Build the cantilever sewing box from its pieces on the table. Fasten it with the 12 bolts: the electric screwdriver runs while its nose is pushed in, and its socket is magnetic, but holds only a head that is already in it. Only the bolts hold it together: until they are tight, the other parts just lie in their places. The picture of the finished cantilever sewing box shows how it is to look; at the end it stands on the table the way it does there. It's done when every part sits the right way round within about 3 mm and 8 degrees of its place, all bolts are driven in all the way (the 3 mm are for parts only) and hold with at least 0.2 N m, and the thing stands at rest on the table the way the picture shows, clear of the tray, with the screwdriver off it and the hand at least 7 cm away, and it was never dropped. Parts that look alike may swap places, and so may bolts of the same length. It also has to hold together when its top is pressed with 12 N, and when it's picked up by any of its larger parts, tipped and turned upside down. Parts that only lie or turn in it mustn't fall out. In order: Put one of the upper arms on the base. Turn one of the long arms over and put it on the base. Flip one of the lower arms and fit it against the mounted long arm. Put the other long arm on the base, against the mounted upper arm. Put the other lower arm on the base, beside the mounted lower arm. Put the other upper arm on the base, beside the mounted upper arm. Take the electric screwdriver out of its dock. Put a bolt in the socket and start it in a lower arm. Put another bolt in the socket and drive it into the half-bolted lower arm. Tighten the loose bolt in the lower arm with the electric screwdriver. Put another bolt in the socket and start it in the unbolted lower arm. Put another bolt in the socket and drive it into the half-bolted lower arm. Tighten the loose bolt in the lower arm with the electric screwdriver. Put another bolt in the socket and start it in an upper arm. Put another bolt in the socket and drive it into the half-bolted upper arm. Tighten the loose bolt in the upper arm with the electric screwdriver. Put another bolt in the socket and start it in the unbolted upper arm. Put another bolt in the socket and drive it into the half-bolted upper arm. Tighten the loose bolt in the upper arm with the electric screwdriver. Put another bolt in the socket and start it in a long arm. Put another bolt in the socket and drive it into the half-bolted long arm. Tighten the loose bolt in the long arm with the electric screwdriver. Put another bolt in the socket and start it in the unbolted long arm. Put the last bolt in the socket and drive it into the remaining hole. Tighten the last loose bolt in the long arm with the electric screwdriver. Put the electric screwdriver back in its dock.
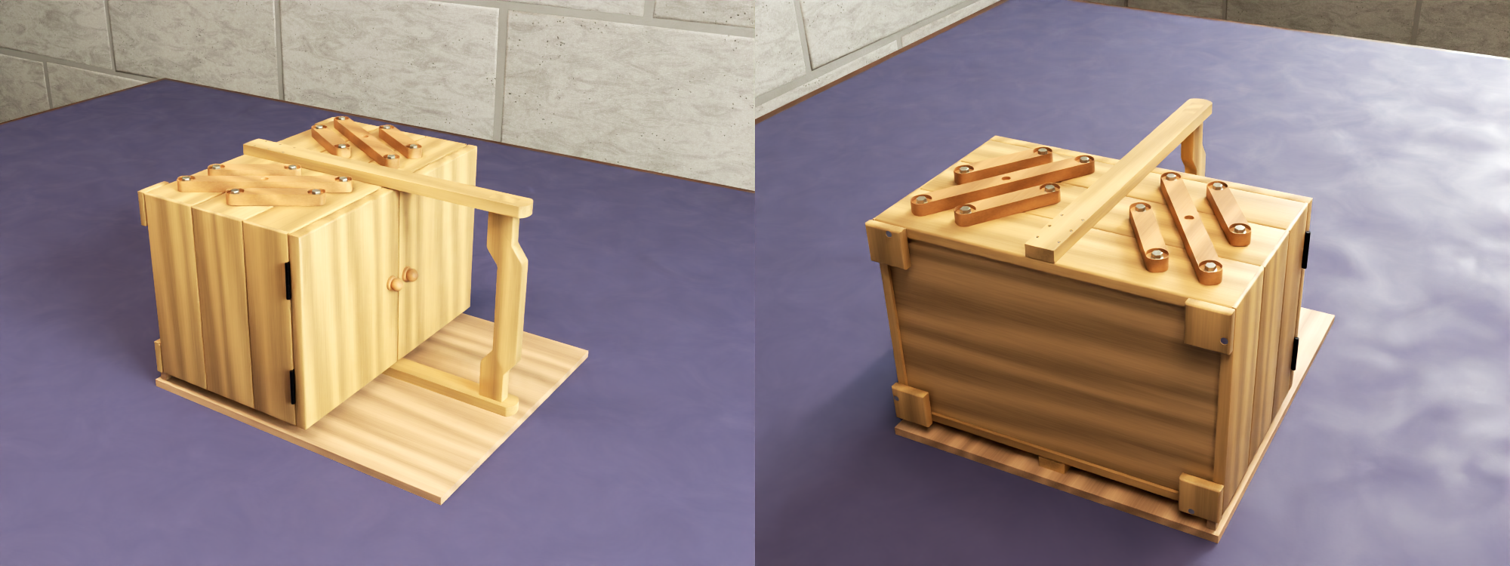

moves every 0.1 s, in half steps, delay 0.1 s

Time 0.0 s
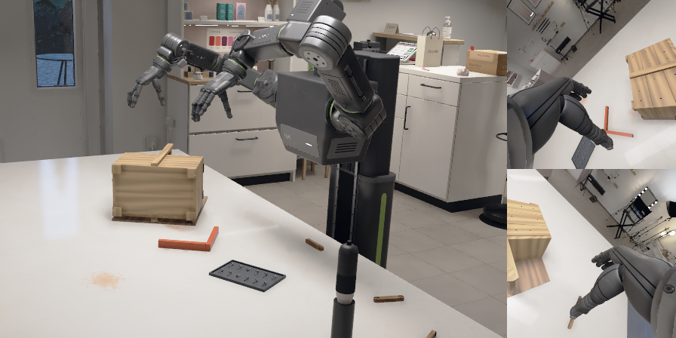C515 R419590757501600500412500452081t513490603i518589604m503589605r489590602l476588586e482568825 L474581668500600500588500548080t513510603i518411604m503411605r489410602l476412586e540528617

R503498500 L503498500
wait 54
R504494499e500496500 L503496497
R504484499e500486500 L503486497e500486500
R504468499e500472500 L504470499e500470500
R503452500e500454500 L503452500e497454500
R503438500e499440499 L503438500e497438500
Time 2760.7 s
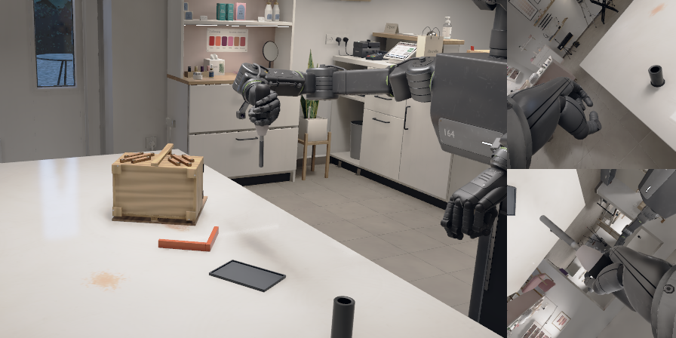C515 R502572611460520411591517462000t514539602i518547604m505528597r489539603l477539591e549564711 L583591485500600500595500532003t514472590i515449592m505463562r492466556l482467550e680553500

R506518393500510500500
R509520379500512500500m500499500l500499500
R513520369501512501500
R519522366501514501500
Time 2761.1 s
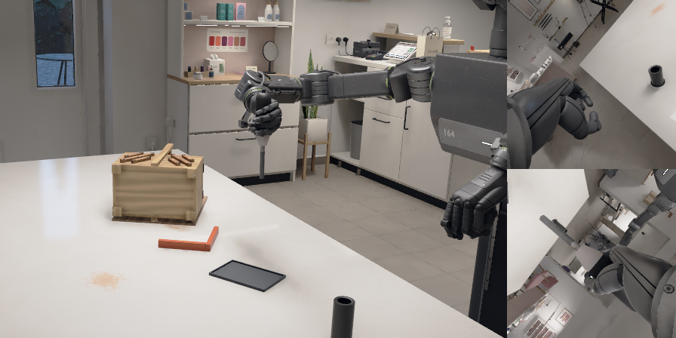C515 R502576594455520413589516457000t514539602i518547604m505528598r489539603l477539591e543567699 L583591484500600500595500532003t514472590i515449592m505463562r492466556l482467550e680553500

R525524366501514501500m500500499
R531526366500514500500
R535526368500514500500
R539526369500514500500
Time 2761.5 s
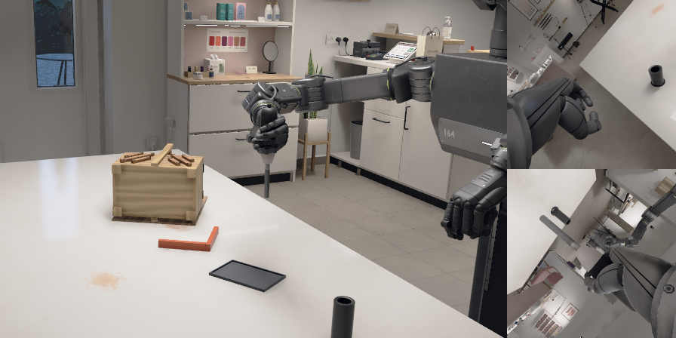C515 R505580572448520417586517451000t514539602i518547604m505528597r489539603l476540591e538568684 L583591484500600500595500532003t514472590i515449592m505463562r492466556l482467550e680552500

R543526371500516500500
R550528373500516500500
R560528374500516500500
R570528379500516500500
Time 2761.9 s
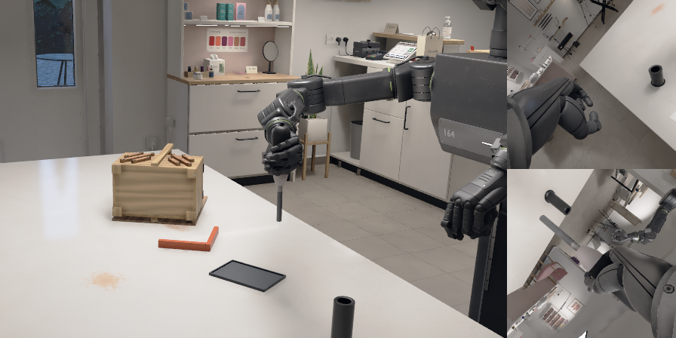C515 R511586550441521422581517444000t514539602i518547604m505528597r489539603l476540591e535563666 L583591484500600500595500532003t514472590i515449592m505463562r492466556l482467550e681552500

R577528386500516500500e518360345
R576528397501516501500
R576530406503518503500e554420350
R576530414503518503500m500500501e556462367
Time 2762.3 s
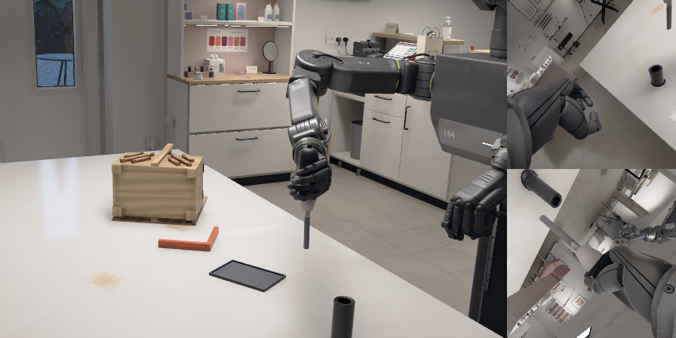C515 R523591530436521426577516438000t514539602i518547604m505528597r489539603l476540591e539544642 L584592484500600500595500532003t514472590i515449592m505463562r492466556l482467550e681553500

R574534427503516503500e551498391
R565538441501514501500
R549540459e528542443
R533536474500506500500 Le497496500
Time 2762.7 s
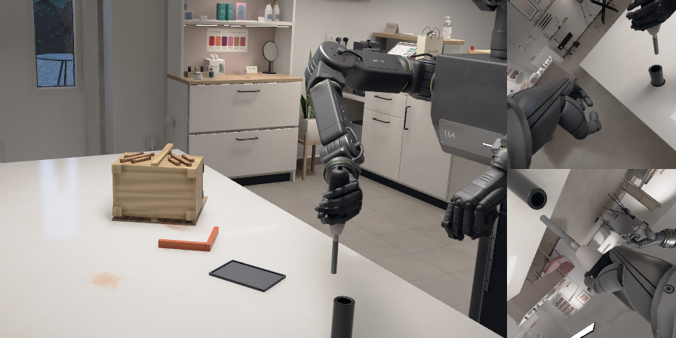C515 R534597518429520432571517432000t514539602i518547604m505528598r489539603l476540591e546545627 L583591484500600500595500532003t514472590i515449592m505463562r492466556l482467550e680553500

R517530489e505548487
R507520499 Le497494500
hold
Rl501499499
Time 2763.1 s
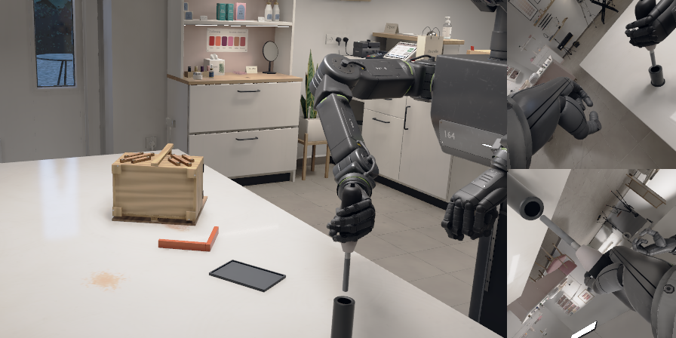C515 R537602516428520433569517430000t514539602i518547604m505528598r489539603l476540591e547550625 L583591484500600500595500532003t514472590i515449592m505463562r492466556l482467550e680553500

hold
R503498503
Rm500500499
hold
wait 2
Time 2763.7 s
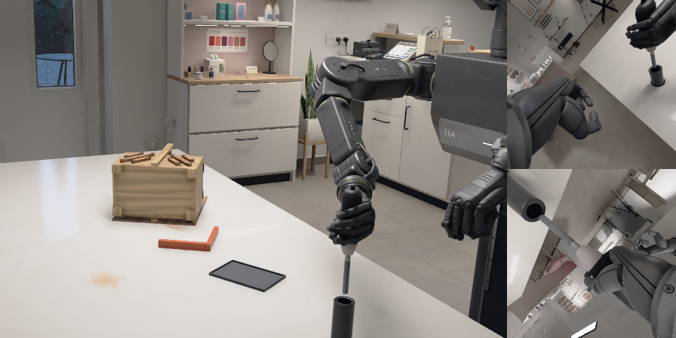C515 R537603516428520433569517430000t514539602i517547604m505528597r489539603l477539590e547551625 L583591484500600500595500532003t514472590i515449592m505463562r492466556l482467550e680553500

Ri499490497
hold
Ri499490496
hold
Ri500490497
Ri500491497l499500500
Rm500500501
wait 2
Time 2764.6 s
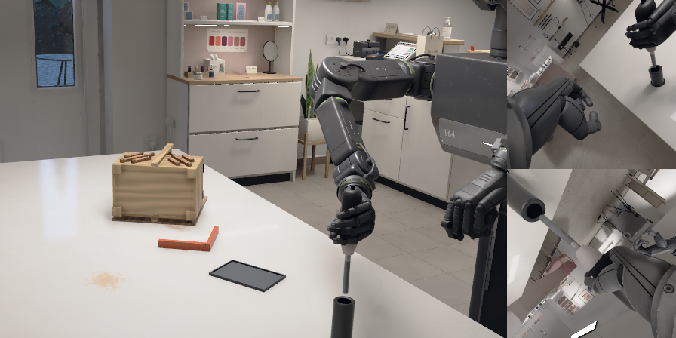C515 R537603516428520433569517430000t514539602i518547604m505528598r489539603l477540591e547551625 L583591484500600500595500532003t514472590i515449592m505463562r492466556l482467550e680553500

hold
hold
hold
Rm500500499
hold
hold
hold
Rm500500501
hold
Ri500490496
hold
hold
Rl501499500
hold
hold
hold
Rl500499500
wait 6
Rm500499499l501498499
hold
hold
Rl501499500
hold
R501498504
R501500507
R503504509497500500500i499491497
R501506510m500501500
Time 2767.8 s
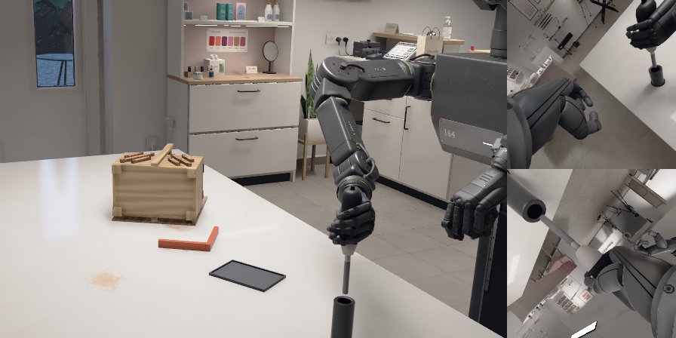C515 R537603516428520433569517430000t514539602i518547604m505528597r489539603l476540591e547551626 L583591484500600500595500532003t514472590i515449592m505463562r492466556l482467550e680553500

R501508510497500500500
R501510510497500500500
R501512507t498511496
R501512504m500500501
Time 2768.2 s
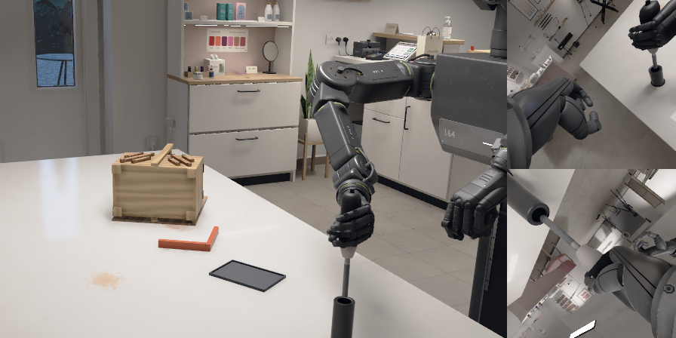C515 R537605517428518433569516430000t514539602i517547604m505528597r489539603l476540591e546554627 L583591484500600500595500532003t514472590i515449592m505463562r492466556l482467550e680553500

R501512504
R501512504
R501512504
R501508504
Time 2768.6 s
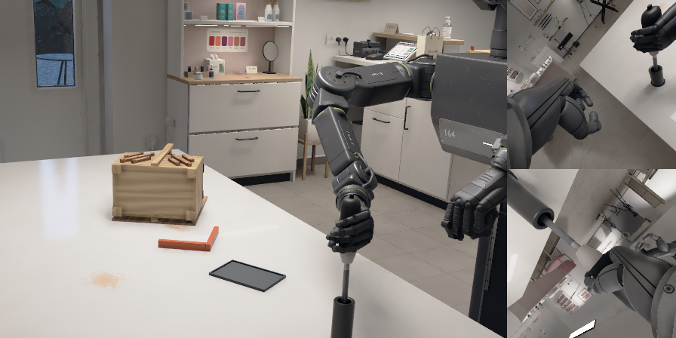C515 R537608517428518433569516430000t513539602i517547604m505528598r489539603l476540591e546557627 L583591484500600500595500532003t514472590i515449592m505463562r492466556l482467550e680553500

R501506504
hold
R503500503
hold
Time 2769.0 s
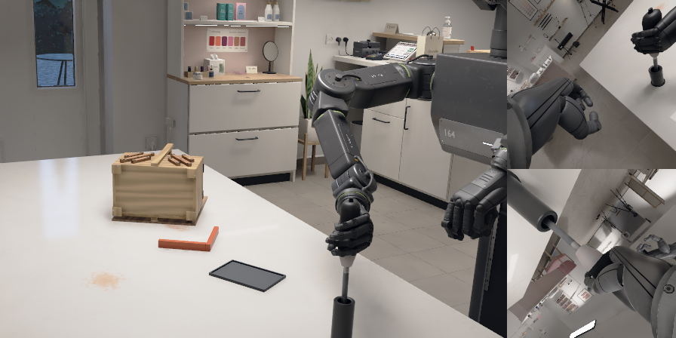C515 R537609517428518433569516430000t513539602i517547604m505528598r489539603l476540591e546558627 L583591484500600500595500532003t514472590i515449592m505463562r492466556l482467550e680553500

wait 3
R501500504m500500499
R500506503
R500516503
R500530503m500500501
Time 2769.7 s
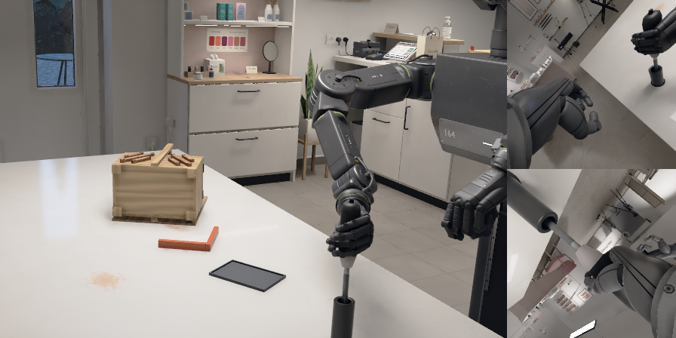C515 R537610517428518433569516430000t513539602i517547604m505528597r489539603l476540591e546559627 L583591484500600500595500532003t514472590i515449592m505463562r492466556l482467550e680553500

R501542504t498511495
R500550503
R501552504
R501546504t498510496
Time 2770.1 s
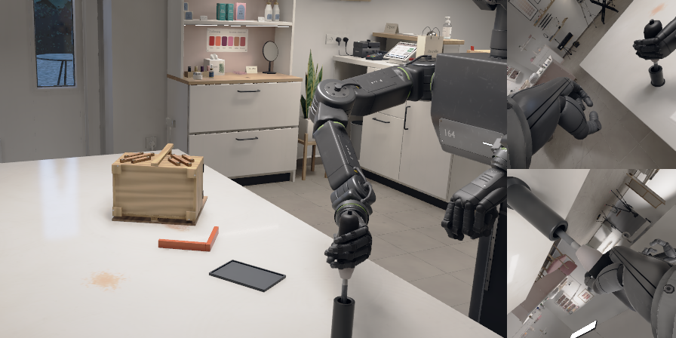C515 R537617517428518433569516430000t513539602i517547604m505528598r489539603l476540591e548567627 L583591484500600500595500532003t514472590i515449592m505463562r492466556l482467550e680553500

R501540504m500500499
R501530504
R501522504
R501514504
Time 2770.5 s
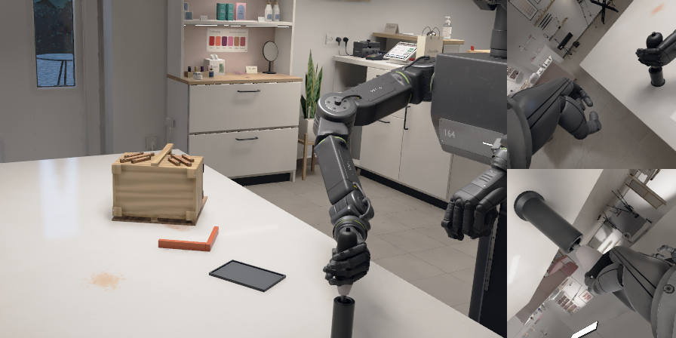C515 R537624517428518433569516430000t513539602i517547604m505528597r489539603l477540591e549573627 L583591484500600500595500532003t514472590i515449592m505463562r492466556l482467550e680553500

R503508503m500500501
hold
hold
hold
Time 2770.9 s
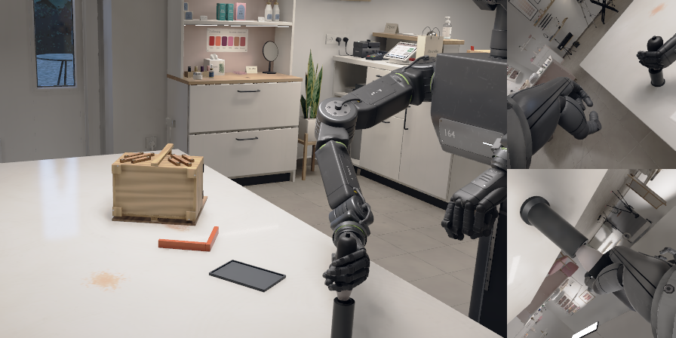C515 R537625517428518433569516430000t513539602i517547604m505528598r489539603l476540591e550574627 L583591484500600500595500532003t514472590i515449592m505463562r492466556l482467550e680552500

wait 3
R501500504
R501502504
R501504504
R500496503500500500500
R503496503
Rm500499499
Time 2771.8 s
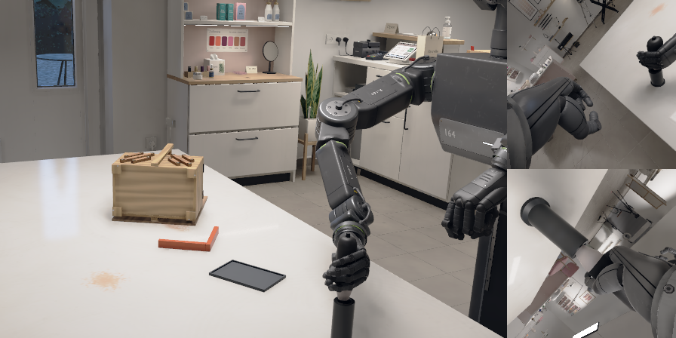C515 R537625517428519433570516430000t513539602i517547604m505528598r489539603l476540591e550574627 L584591484500600500595500532003t514472590i515449592m505463562r492466556l482467550e680553500

hold
hold
hold
hold
R501498504t499506498i500495498l501499500
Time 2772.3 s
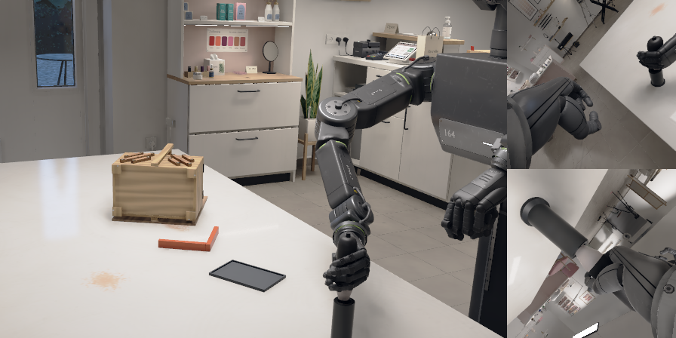C515 R537625517428519433570516430000t513539602i517547604m505528597r489539603l476540591e550574627 L583591484500600500595500532003t514472590i515449592m505463562r492466556l482467550e680553500

Rt500501500i500499500l500499500
Rt500499500i500501500m500501500r500501500l500501500
Rt499499500i500501500m500502500r500502500l500502500
Rt499498500i500502500m500503501r500503500l501502500
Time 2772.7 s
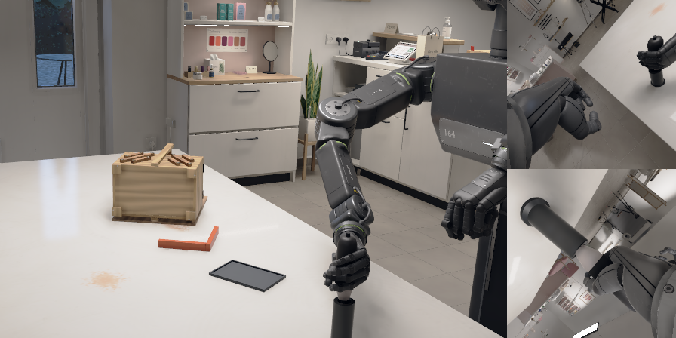C515 R537625517428519433570516430000t515537602i517549605m505528596r489540603l475541592e550574627 L583591484500600500595500532003t514472590i515449592m505463562r492466556l482467550e680553500

Rt499497500i500502500m500504501r500504500l500504500
Rt498488501i500509500m499518505r500510500l501511500
R500498503497500500500t497478502i500517500m498527507r500518500l501522500
Rt497473502i500523500m499529507r500520500l502523500
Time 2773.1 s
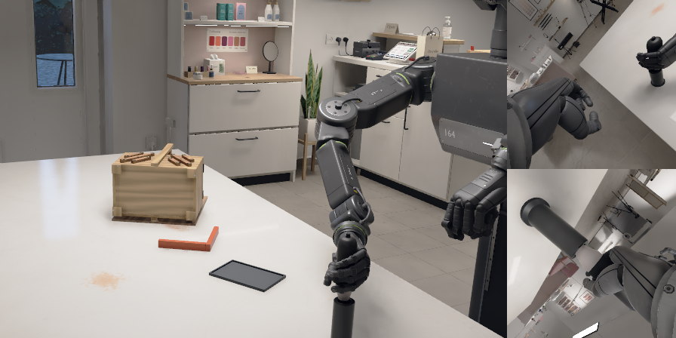C515 R537625517428519433570516430011t513527603i517559605m503544601r489550602l476553592e550574627 L583591484500600500595500532003t514472590i515449592m505463562r492466556l482467550e680553500

Rt499477501i501520500m500528504r500520500l501521500
Rt500481501i500514500m500524502r500520500l500517498
Rt501489501i500508501m500517501r500515500l500511498
Ri500502500r500509499
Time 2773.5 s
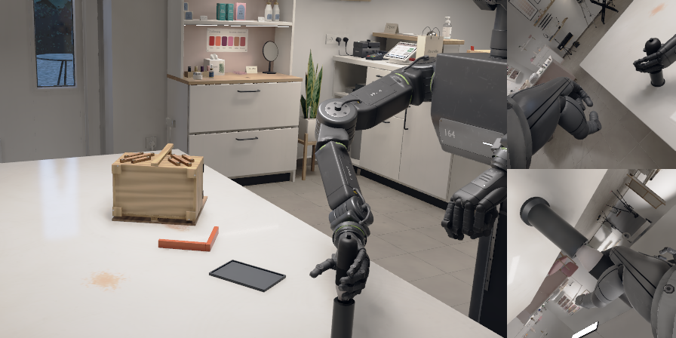C515 R537625517428518433570515430064t512501605i517581605m503575605r489576603l477578591e550575628 L583591484500600500595500532003t514472590i515449592m505463562r492466556l482467550e680553500

Rt500499500i500498500l500502499
hold
hold
hold
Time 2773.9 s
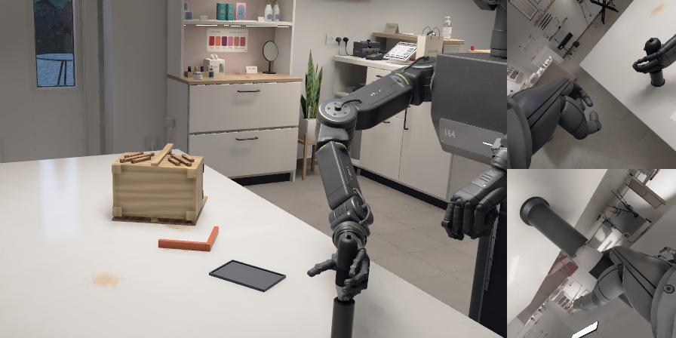C515 R537625517428518433570515430065t513500605i517579605m503578605r489579602l477577591e550575628 L583591484500600500595500532003t514472590i515449592m505463562r492466556l482467550e680553500

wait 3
R503498503
R507498507
R514498515
R529498528
R544498544
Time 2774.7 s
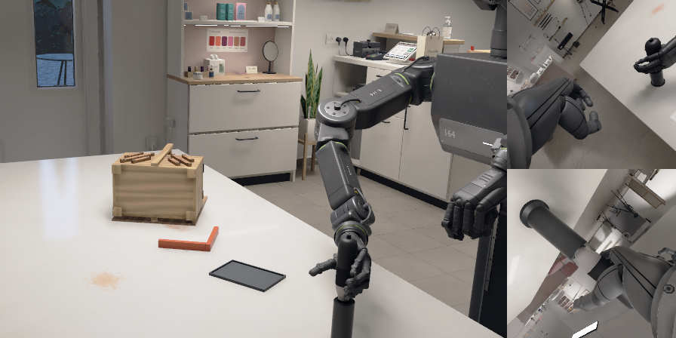C515 R539625519428518433570515430066t513500605i517579605m503578605r489579602l477577591e549574629 L583591484500600500595500532003t514472590i515449592m505463562r492466556l482467550e680553500

R563498561e478492535
R577498576
R584498580e479514550
R580498576
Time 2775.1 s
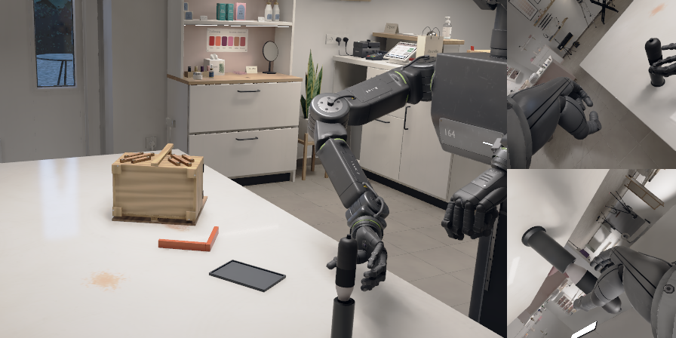C515 R550625529428518433570515430066t512500605i517579605m503578605r489579602l477577591e545573635 L583591484500600500595500532003t514472590i515449592m505463562r492466556l482467550e680552500

R566496564
R550498547
R532498531
hold
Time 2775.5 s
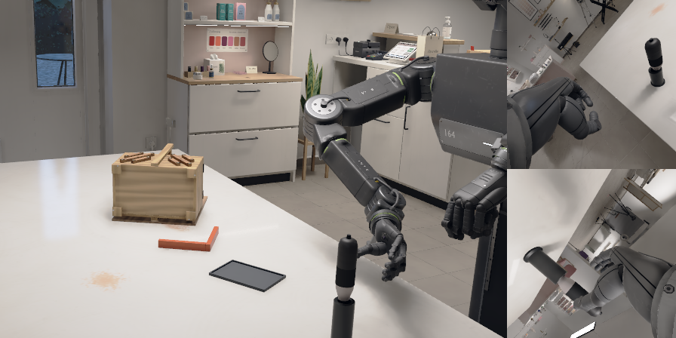C515 R559625538428518433570515430066t512500605i517579605m503578605r489579602l477577591e543575640 L583591484500600500595500532003t514472590i515449592m505463562r492466556l482467550e680553500

hold
hold
hold
hold
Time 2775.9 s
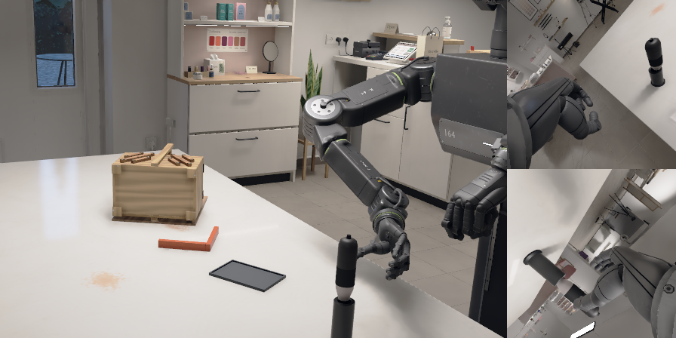C515 R560625538428518433570515430066t512500605i517579605m503578605r489579602l477577591e543575640 L583591484500600500595500532003t514472590i515449592m505463562r492466556l482467550e680553500

hold
hold
hold
hold
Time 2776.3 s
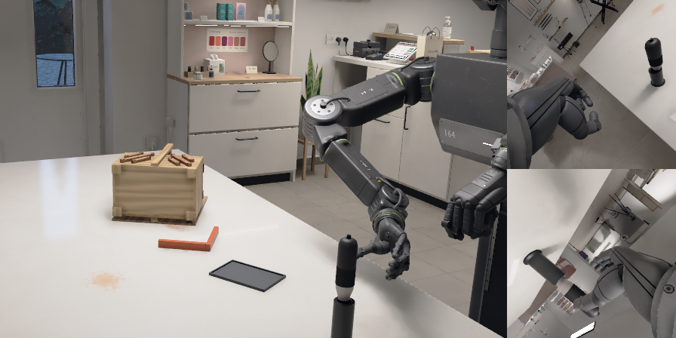C515 R560625538428518433570515430066t512500605i517579605m503578605r489579602l477577591e543575640 L583591484500600500595500532003t514472590i515449592m505463562r492466556l482467550e680553500

hold
hold
hold
hold
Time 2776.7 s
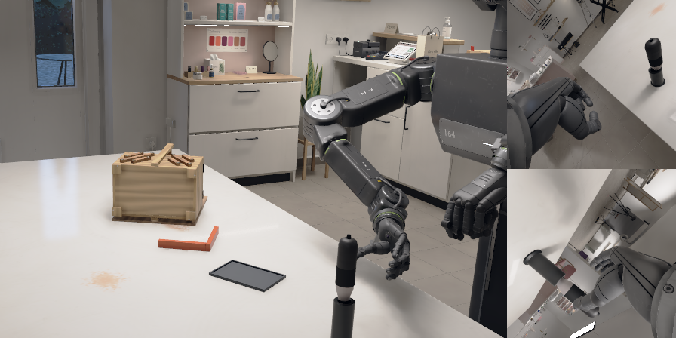C515 R560625538428518433570515430066t512500605i517579605m503578605r489579602l477577591e543575640 L583591484500600500595500532003t514472590i515449592m505463562r492466556l482467550e680553500

done
